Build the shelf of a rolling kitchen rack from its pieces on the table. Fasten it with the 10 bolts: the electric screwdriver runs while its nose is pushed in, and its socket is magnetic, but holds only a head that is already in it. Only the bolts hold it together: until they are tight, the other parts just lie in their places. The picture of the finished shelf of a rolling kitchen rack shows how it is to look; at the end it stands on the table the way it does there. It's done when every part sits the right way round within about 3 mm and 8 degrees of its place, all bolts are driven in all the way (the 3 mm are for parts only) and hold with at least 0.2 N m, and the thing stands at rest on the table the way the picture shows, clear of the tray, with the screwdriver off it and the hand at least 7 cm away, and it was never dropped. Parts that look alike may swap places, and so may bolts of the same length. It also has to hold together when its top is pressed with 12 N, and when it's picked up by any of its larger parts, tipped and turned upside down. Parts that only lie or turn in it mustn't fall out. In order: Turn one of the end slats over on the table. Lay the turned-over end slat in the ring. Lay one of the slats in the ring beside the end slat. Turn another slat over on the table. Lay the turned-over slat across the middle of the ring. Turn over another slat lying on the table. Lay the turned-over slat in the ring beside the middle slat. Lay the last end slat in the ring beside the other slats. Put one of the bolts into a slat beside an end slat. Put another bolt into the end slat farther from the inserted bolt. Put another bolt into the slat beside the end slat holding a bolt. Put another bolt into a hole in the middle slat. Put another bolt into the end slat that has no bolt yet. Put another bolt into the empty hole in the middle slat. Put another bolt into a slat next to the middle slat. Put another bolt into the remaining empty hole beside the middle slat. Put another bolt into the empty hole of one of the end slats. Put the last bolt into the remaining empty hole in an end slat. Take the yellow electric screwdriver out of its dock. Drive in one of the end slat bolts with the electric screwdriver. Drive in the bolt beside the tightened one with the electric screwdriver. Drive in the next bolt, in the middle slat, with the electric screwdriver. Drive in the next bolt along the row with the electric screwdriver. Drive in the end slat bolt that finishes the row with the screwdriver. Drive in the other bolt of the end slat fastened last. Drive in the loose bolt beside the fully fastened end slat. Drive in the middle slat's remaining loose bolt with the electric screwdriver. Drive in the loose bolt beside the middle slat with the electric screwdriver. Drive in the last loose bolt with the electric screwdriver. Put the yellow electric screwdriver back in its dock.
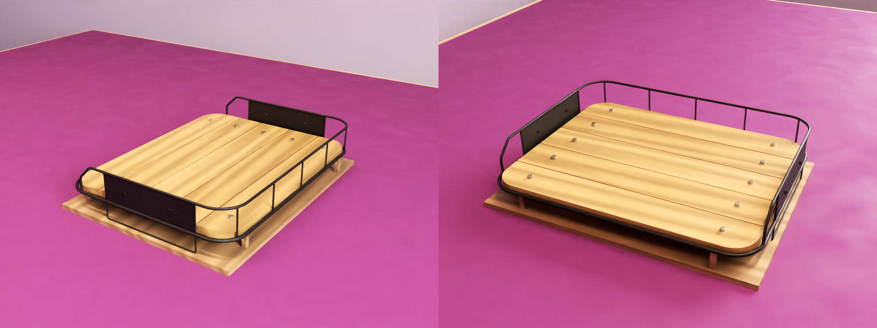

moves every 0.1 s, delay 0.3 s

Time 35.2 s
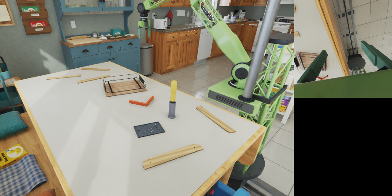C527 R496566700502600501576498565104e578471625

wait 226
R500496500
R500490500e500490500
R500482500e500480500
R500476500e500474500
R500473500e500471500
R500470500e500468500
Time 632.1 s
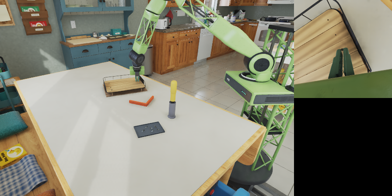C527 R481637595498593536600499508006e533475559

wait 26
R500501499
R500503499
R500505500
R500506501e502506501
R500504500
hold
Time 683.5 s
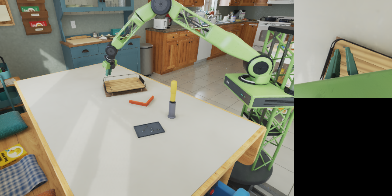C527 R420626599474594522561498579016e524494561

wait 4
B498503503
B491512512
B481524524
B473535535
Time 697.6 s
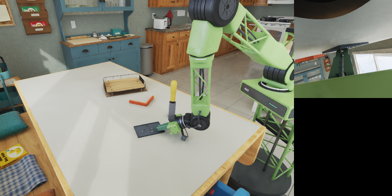C527 R511644448419549532463499407006e555497424

R500473499
R500480500
R499489500
hold
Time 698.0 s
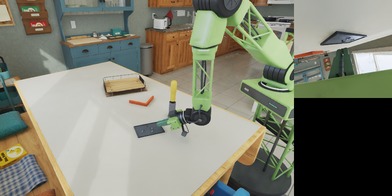C527 R511635448419549532463499407006e560488426

R500500500
hold
hold
hold
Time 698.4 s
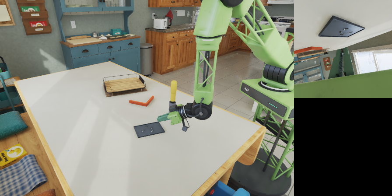C527 R511630448419549532463500407006e563482428

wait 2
B499502497
B494512485
B486526467
B479536455
B477536453
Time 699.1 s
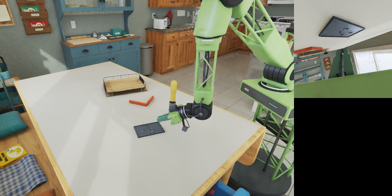C527 R511630449419549533462500408006e563482429

B481528462
B490515479
hold
hold
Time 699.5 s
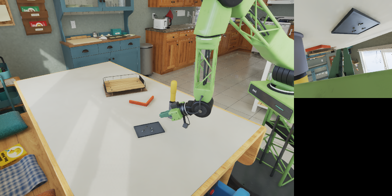C527 R516630460423549542452500412006e565482434

hold
hold
hold
hold
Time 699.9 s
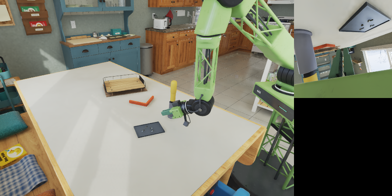C527 R518630464425549545448500414006e566482436

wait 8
R497499502500501500500
R490498506499503501500
R481496512498506502500
R469492519497510504500
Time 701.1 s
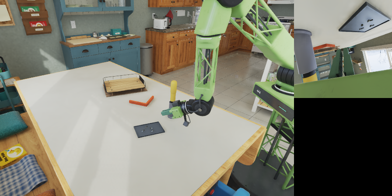C527 R518630463425549545448500414006e566482436

R461490523497513505500
R459491524496514505500
R459492525496514505500
R458492527496514505500
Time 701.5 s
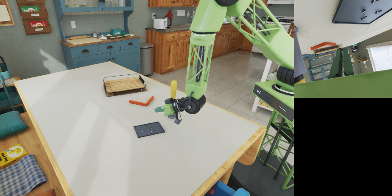C527 R507627470429547552439494421006e565481440

R458493528496514505500
R459494528495514506500
R460494527495515506500
R460494527495515506500
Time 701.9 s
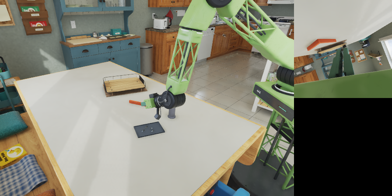C527 R486623483439546565422484439006e561483451

R460494527495515506500
R459495528494515507500
R460496527494515507500
R463497526494515507500
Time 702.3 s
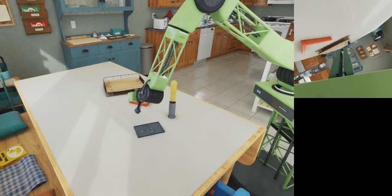C527 R471621494450547573413474457006e557488457

R464499525494515507500
R465498525494515507500
R467498525494514507500
R469499525494514508500
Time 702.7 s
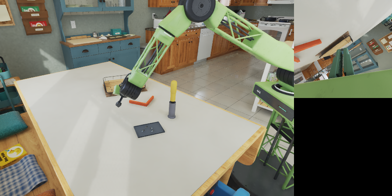C527 R454619506463550579409462481006e551496464

R471500525494514508500
R472501524494514508500
R474501523494514508500
R476502522493514508500
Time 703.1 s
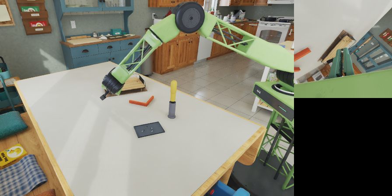C527 R440618517476554581413452506006e545508471

R478501523493514508500
R480500522493514508500
R484502521494514508500
R492502520494513509500
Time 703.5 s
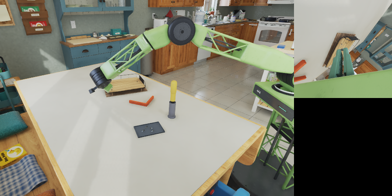C527 R429619527487560579423444530006e539522479

R498501519493513509500
R502499519493514509500
R504502518492514509500
R505502517492513509500
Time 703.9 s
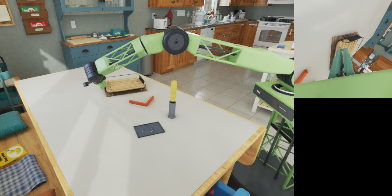C527 R424619537496568573441439553006e535535488

R506501517493513509500
R505503516493513509500
R504503515492513509500
R503502516492513509500
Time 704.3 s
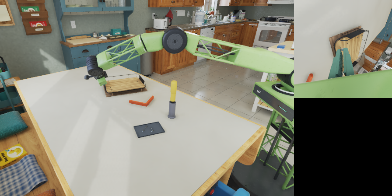C527 R426620545500576565462440570006e535535496

R502503515492513509500
R502504515492513510500
R502503516492513510500
R500503515492512510500
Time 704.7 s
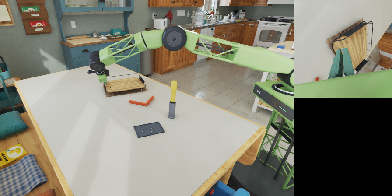C527 R427621551501582557482444581006e536534502

R498503516492512510500
R497503517492512510500
R496503517492512510500
R496503518492512511500
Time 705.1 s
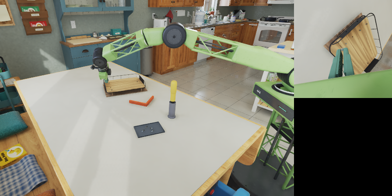C527 R427623558498588547506453588006e538532509

R495503518492512511500
R495503518492512511500
R496504518492512511500
R500502517492512511500
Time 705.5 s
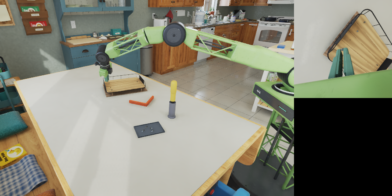C527 R426624566492592537530467590006e539531518

R504502517492511511500
R507503515493510511500
R507506513494509510500
R505512508495507507500
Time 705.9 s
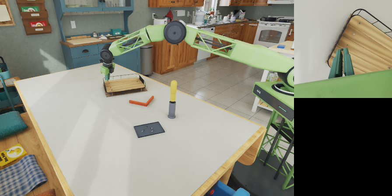C527 R425626574481594527551486585006e543527528

R503516504497504504500
R501515502
R500509501
R500504500
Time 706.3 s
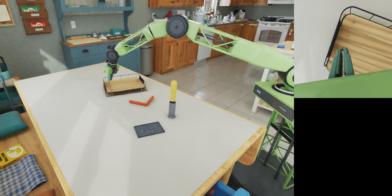C527 R428629578474594523561498580006e545523532

R500501500
R500500500
hold
hold
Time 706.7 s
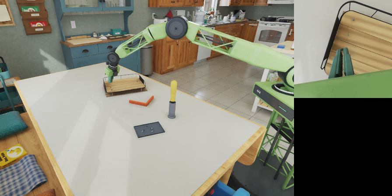C527 R428633578473594523561498579006e545525533

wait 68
R500502500
R500504500
R499507499
R499508498
R500507499
R501506500
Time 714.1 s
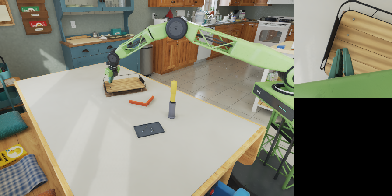C527 R428634578473594523561498579006e545525533

R500504500
R500503499
hold
hold
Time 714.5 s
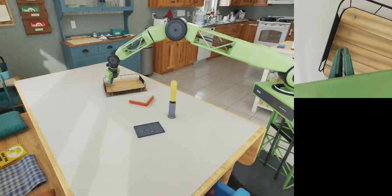C527 R427637578473594523561498579006e544527533

hold
hold
hold
hold
hold
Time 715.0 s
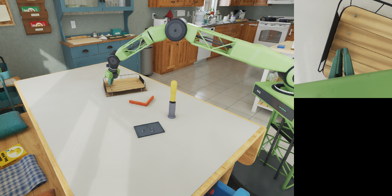C527 R427637577473594523561498579006e544527532

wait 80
R500502500
R500505500
R500506501
R500505501
hold
hold
hold
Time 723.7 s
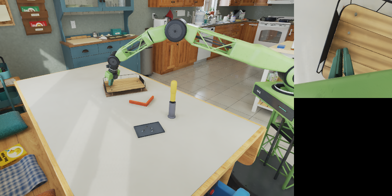C527 R427639578473594523561498579006e544528533

hold
hold
hold
hold
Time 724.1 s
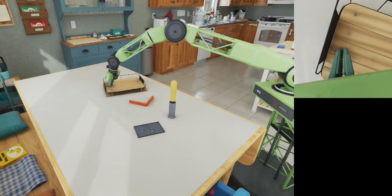C527 R427640578473594523561498579006e544529533

hold
hold
hold
hold
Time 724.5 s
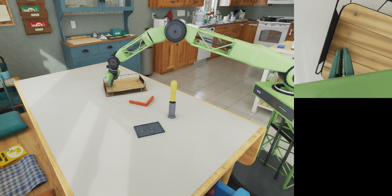C527 R427640578473594523561498579006e544529533

hold
hold
hold
hold
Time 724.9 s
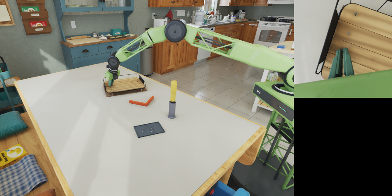C527 R427640578473594523561498579006e544529533

hold
hold
hold
hold
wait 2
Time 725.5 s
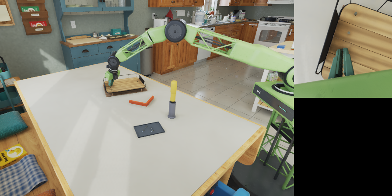C527 R427640578473594523561498579006e544529533

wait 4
R500500500500500500514
R500500500500500500505
hold
hold
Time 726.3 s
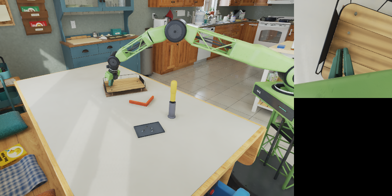C527 R427640578473594523561498579006e544529533

hold
hold
hold
R500499500
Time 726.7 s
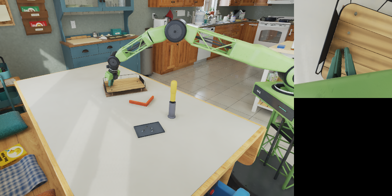C527 R427640578473594523561498579011e544529533

R500498500500500500505
R500497500
hold
hold
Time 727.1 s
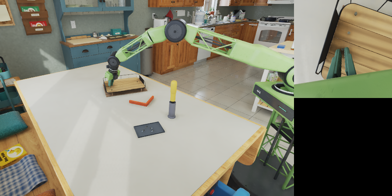C527 R427639578473594523561498579011e544529533

hold
hold
hold
hold
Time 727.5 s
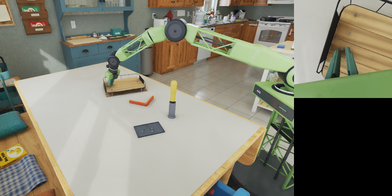C527 R427639578473594523561498579016e544528533

hold
hold
hold
hold
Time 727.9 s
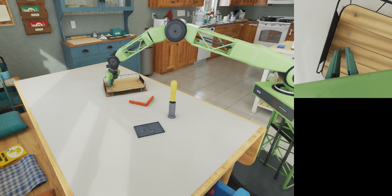C527 R427639578473594523561498579016e544528533

hold
hold
hold
hold
